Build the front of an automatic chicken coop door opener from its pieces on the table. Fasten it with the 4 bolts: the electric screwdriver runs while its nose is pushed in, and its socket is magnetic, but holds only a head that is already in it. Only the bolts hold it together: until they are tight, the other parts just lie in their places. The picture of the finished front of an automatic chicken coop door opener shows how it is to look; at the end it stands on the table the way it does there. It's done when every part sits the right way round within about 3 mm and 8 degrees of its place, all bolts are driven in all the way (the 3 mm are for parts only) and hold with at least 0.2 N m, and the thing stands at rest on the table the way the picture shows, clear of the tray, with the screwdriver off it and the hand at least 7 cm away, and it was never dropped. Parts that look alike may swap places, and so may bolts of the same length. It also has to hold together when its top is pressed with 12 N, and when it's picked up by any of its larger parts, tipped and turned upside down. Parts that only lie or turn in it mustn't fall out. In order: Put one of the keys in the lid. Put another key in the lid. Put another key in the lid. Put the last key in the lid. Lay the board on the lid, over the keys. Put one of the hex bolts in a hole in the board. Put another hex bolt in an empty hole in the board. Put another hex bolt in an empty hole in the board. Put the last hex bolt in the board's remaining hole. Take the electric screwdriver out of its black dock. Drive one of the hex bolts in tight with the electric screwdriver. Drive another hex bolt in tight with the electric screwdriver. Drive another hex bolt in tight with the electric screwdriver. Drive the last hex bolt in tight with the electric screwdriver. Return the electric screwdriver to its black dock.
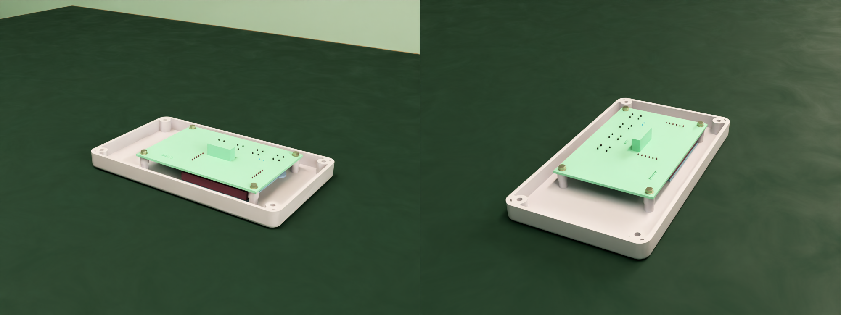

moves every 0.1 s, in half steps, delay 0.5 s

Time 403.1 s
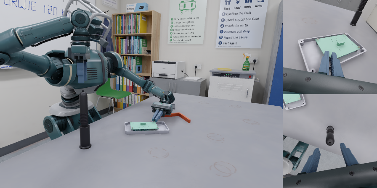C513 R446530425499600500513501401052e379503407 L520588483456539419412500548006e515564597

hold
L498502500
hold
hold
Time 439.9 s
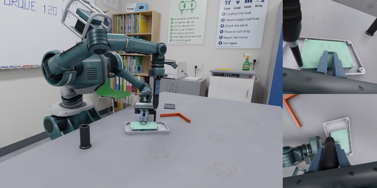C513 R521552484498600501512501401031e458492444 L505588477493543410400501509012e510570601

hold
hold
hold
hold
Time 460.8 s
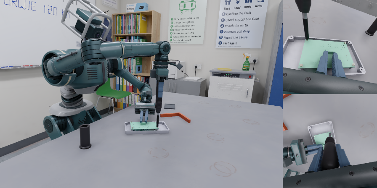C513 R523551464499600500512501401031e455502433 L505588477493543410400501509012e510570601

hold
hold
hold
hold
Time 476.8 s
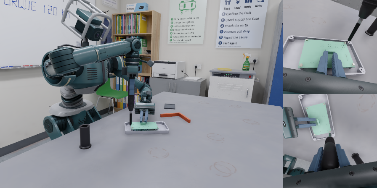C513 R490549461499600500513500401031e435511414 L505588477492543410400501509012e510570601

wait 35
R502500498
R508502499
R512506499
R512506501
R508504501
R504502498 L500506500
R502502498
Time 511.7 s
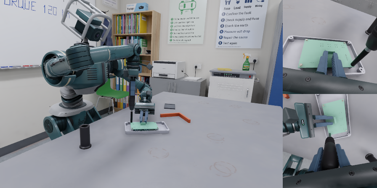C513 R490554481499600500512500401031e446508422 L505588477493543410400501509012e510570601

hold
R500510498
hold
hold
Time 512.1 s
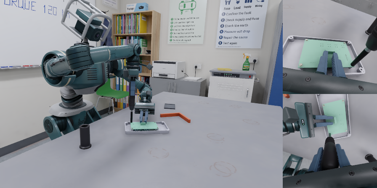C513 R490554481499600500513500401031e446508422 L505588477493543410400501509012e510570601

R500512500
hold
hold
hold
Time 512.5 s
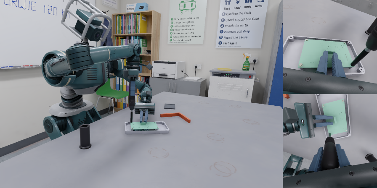C513 R490554481499600500512500401031e446508422 L505588477493543410400501509012e510570601

hold
Re516564500
hold
hold
hold
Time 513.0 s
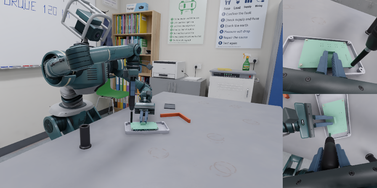C513 R490554481499600500512500401031e445508422 L505588477493543410400501509012e510570601

hold
hold
hold
hold
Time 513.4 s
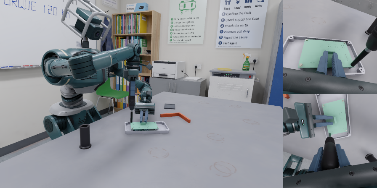C513 R490554481499600500512500401031e448515422 L505588477493543410400501509012e510569601

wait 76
R500508500
R500500500e498490500
R500492500
R500486500e494476501
R496476498e490466499
R485460492e481452494
R466456482e466452482
R439460468 L500506500
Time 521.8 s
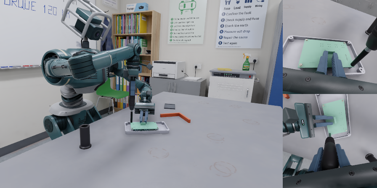C513 R490553481499600500512500401031e447514422 L505588477493543410400501509012e510569601

R422462458 L500508500
R413462451e414482455
R411462449e402472460
R411462445
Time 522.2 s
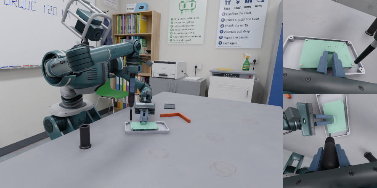C513 R489549480498600500512500401031e445508422 L505588477493543410400501509012e510570601

R418466439
R431472431
R444476422
R455480413e409522485
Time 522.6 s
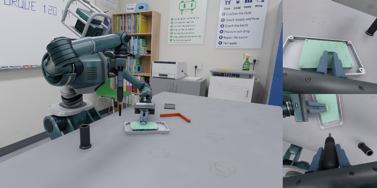C513 R474541472499600500512500401031e431503414 L505588476493543410400501509012e510570601

R464482404
R472486399
R478492399e430518501
R483498408e435504505
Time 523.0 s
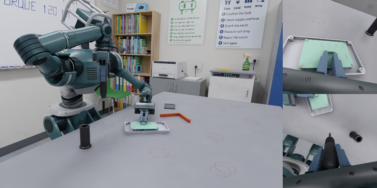C513 R457534459499600500512501401031e410502407 L505588477493543410400501509012e510570601

R488508424
R495530453e466512503
R500550478
R503558494
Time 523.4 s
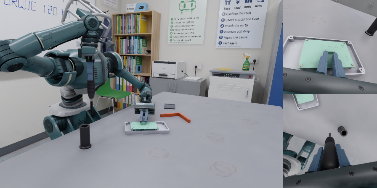C513 R448530440499600501513501401031e392508404 L505588477493543410400501509012e510570601

R502560500
R502562502
R502556502
R500544502
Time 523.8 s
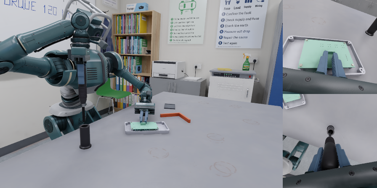C513 R445533425499600501513501401031e381510405 L505588477493543410400501509012e510570601

R500530500
R502524500
R502520500
R500514500
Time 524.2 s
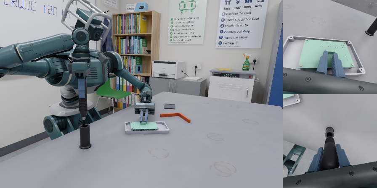C513 R446546424499600500513500401031e377514405 L505588477493543410400501509012e510570601

R500508498
R500506498
R500506500
hold
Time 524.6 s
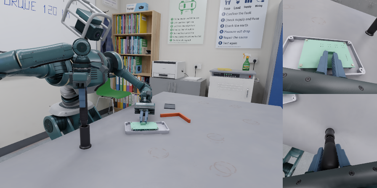C513 R446554425499600500513501401031e376517406 L505588477493543410400501509012e510570601

hold
hold
hold
hold
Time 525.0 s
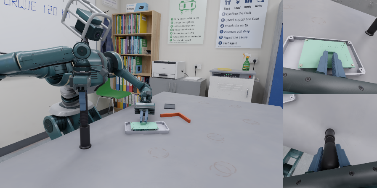C513 R446557425499600501513501401031e375517406 L505588477493543410400501509012e510570601

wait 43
R500502498500500500524 L500504502
L502494502
L502480504502500500540
L501466508500500500540
R500496500 L502460518502500500540
R500484500 L504452537504500498537
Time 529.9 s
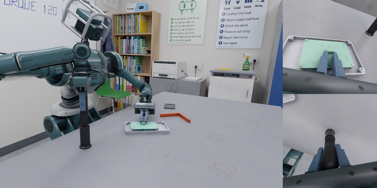C513 R446557425499600501512501401031e375517406 L505588477493543410400501509012e510570601

R500468500 L506446557510500499500
R500448500 L508448577520500498500
R500434500 L510456583526500499500
R500424500 L508466579526500499500
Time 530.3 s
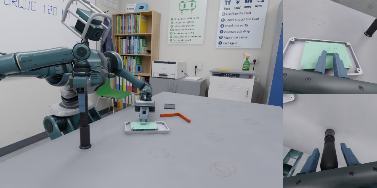C513 R446557424499600501512501401055e375518406 L505584478493543410400501509023e511569602

R500424502e520470500 L505472567524502498500
R500434502 L503480547518502498500
R500446502 L503488528510500499500e502472516
R500462500
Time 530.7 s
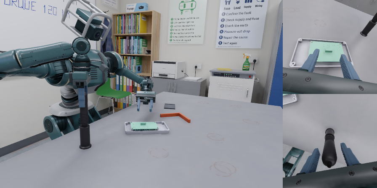C513 R446551424499600501513501401055e376516406 L507574489493551414400501508059e513559610

R500476500 L500500504
R500488500 L500500500
Re498492502
hold
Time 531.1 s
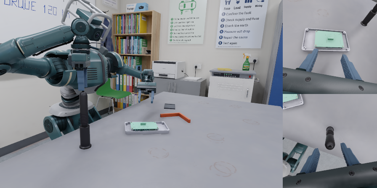C513 R446535425500600501513501401055e380511405 L508568503494564424400501509060e514549618

hold
hold
hold
hold
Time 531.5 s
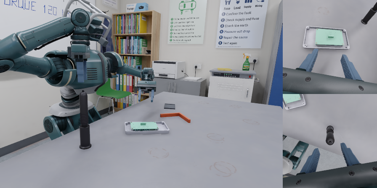C513 R446529425499600501513501401055e382508405 L508567504494566425400501509060e514547620

hold
hold
hold
hold
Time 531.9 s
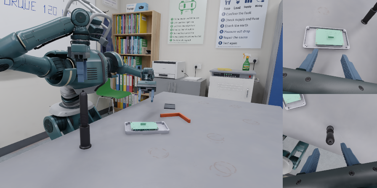C513 R446529425499600501513501401055e382508406 L508567504494566425400501509060e514547620

hold
hold
hold
hold
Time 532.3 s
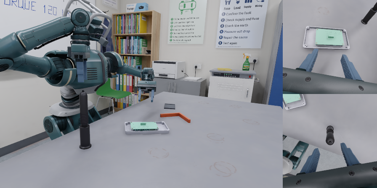C513 R446529425499600501513501401055e382508406 L508567504494566425400501509060e514547620

hold
hold
hold
hold
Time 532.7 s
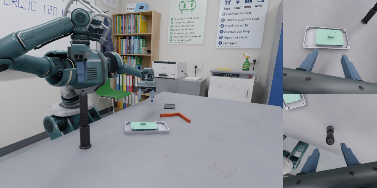C513 R446529425499600501513501401055e382508406 L508567504494566425400501509060e514547620

done
